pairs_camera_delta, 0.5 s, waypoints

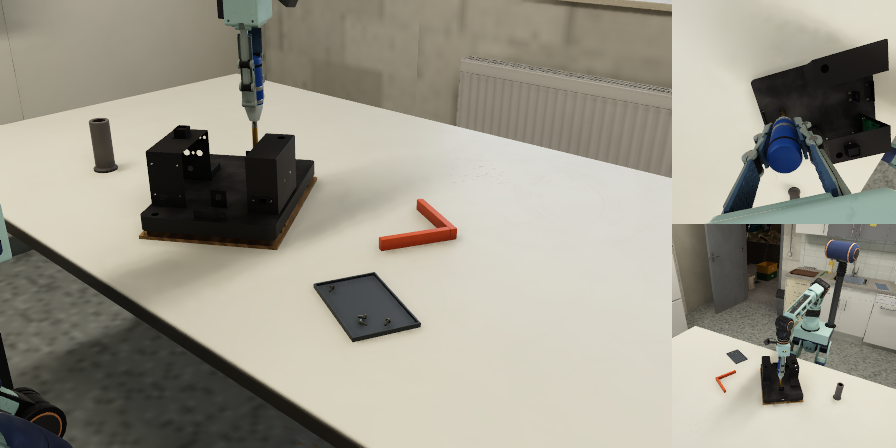R -149 -238 1287, 0 91 42, -18 42 -89, 36. Base. Camera 514, 0 -91 -42

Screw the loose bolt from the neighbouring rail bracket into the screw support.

position x=+0 y=+3 z=+2 grip=-35 | base forward=+0 left=+0 turn_left=+0.0
